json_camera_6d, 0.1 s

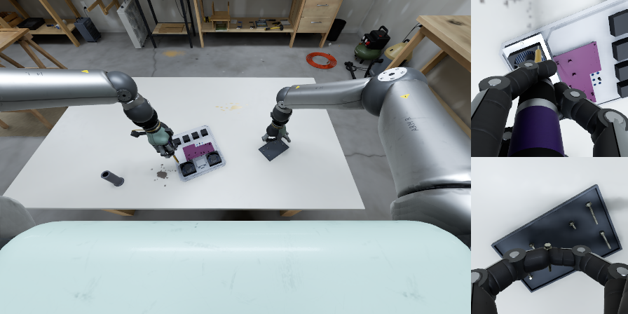R 198 -89 850, 4 40 91, 98 -20 5, 0, tips 0 -8 128, 23 92 138, 0 5 130, -23 89 140. L -282 -41 681, 4 44 90, 1 -90 44, 24, tips 0 10 144, 23 -3 147, 0 -31 146, -23 9 140. Base. Head 0 60. Camera 747, 0 -49 -87
{"right": {"position": [0.198, -0.089, 0.850], "rotation": [-0.204, -0.892, 0.403, 0.978, -0.201, 0.049], "gripper": 0.000, "thumb": [0.000, -0.008, 0.128], "index": [0.023, 0.092, 0.138], "middle": [0.000, 0.005, 0.130], "ring": [-0.023, 0.089, 0.140]}, "left": {"position": [-0.282, -0.041, 0.681], "rotation": [-0.999, 0.010, 0.037, 0.007, -0.899, 0.437], "gripper": 0.024, "thumb": [0.000, 0.010, 0.144], "index": [0.023, -0.003, 0.147], "middle": [0.000, -0.031, 0.146], "ring": [-0.023, 0.009, 0.140]}, "base": [0.000, 0.000, 0.000], "head": [-0.002, 1.049]}

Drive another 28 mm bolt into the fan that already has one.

{"right": {"position": [0.198, -0.089, 0.835], "rotation": [0.007, -0.912, 0.411, 1.000, -0.002, -0.021], "gripper": 0.000, "thumb": [0.000, -0.005, 0.127], "index": [0.023, 0.094, 0.136], "middle": [0.000, 0.002, 0.129], "ring": [-0.023, 0.088, 0.140]}, "left": {"position": [-0.282, -0.042, 0.680], "rotation": [-0.999, 0.011, 0.037, 0.006, -0.900, 0.437], "gripper": 0.009, "thumb": [0.000, -0.008, 0.135], "index": [0.023, -0.002, 0.147], "middle": [0.000, -0.002, 0.137], "ring": [-0.023, 0.010, 0.139]}, "base": [0.000, 0.000, 0.000], "head": [-0.002, 1.049]}
